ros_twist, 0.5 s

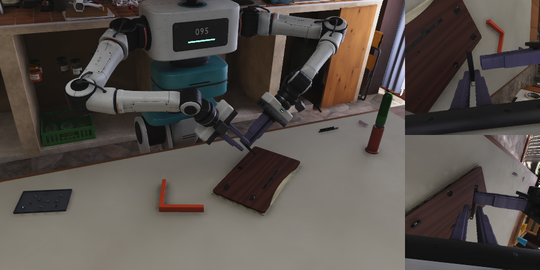R 420 24 124, 0 70 -71, 0 71 70, 17. L 393 57 108, 0 -71 -70, 0 -70 71, 11. Base. Camera 1288 -531 774, -77 37 -52, 42 91 2

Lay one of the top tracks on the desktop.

right_twist: {linear: {x: 0.002, y: 0.013, z: -0.009}, angular: {x: 0.00, y: 0.00, z: 0.00}}
right_gripper: {position: 0.017}
left_twist: {linear: {x: 0.000, y: 0.000, z: 0.000}, angular: {x: 0.00, y: 0.00, z: 0.00}}
left_gripper: {position: 0.009}
cmd_vel: {linear: {x: 0.000, y: 0.000}, angular: {z: 0.000}}
